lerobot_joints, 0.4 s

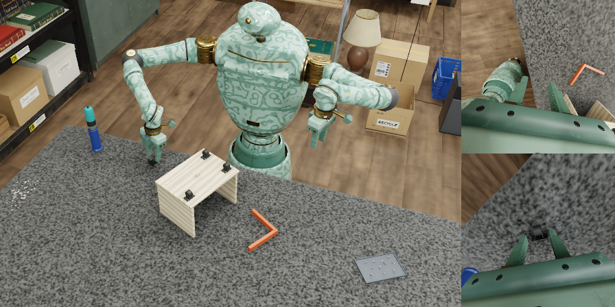R joints 100 62 -104 109 -127 87 -133, 492 -325 805, 8 -4 -100, 40 92 0, 44. L joints 114 64 -77 112 158 -140 -7, 449 320 1038, 0 -1 -100, 93 -37 0, 42. Torso joints 230. Base. Camera 1742 430 2087, -71 -24 -66, -33 94 2
{"right_j1.pos": 99.9, "right_j2.pos": 62.2, "right_j3.pos": -104.1, "right_j4.pos": 109.2, "right_j5.pos": -127.2, "right_j6.pos": 87.1, "right_j7.pos": -132.6, "right_grip.pos": 40, "left_j1.pos": 113.7, "left_j2.pos": 64.4, "left_j3.pos": -76.9, "left_j4.pos": 112.0, "left_j5.pos": 158.0, "left_j6.pos": -140.5, "left_j7.pos": -7.4, "left_grip.pos": 38, "t1.pos": 230.4, "forward.pos": 0.0, "left.pos": 0.0, "turn_left.pos": 0.0}

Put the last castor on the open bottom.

{"right_j1.pos": 97.4, "right_j2.pos": 61.6, "right_j3.pos": -104.4, "right_j4.pos": 108.3, "right_j5.pos": -128.1, "right_j6.pos": 84.5, "right_j7.pos": -131.2, "right_grip.pos": 40, "left_j1.pos": 113.7, "left_j2.pos": 64.4, "left_j3.pos": -76.9, "left_j4.pos": 112.0, "left_j5.pos": 158.0, "left_j6.pos": -140.5, "left_j7.pos": -7.4, "left_grip.pos": 38, "t1.pos": 230.4, "forward.pos": 0.1, "left.pos": 0.0, "turn_left.pos": 0.0}
